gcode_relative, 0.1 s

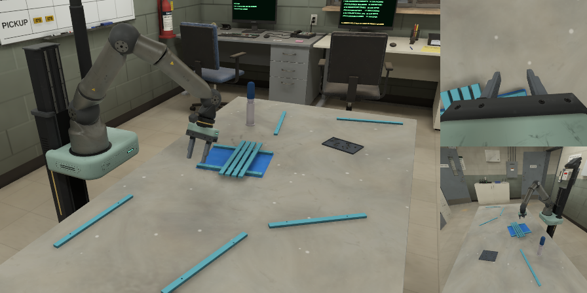R 486 74 73, -10 -38 -92, -100 3 9, 50. Base. Camera 1144 -1056 725, -40 81 -42, 90 44 -2

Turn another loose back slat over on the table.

G91 G1 X-11.4 Y-19.5 Z0.3 A-1.8 B-0.6 C-0.7 S50.3
